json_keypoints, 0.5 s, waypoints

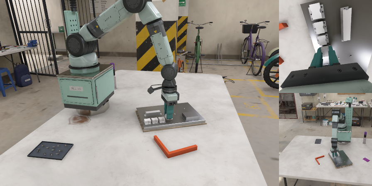R 458 -80 811, 0 0 -100, -44 90 0, 23. Camera 550 -932 1271, -25 89 -37, 97 26 -2
{"arm": {"points": [457.4, -80.1, 931.3, 467.0, -99.3, 811.3, 448.2, -60.8, 811.3]}}

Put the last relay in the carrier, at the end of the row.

{"arm": {"points": [458.5, -83.5, 923.8, 467.3, -101.0, 803.8, 450.1, -65.9, 803.8]}}
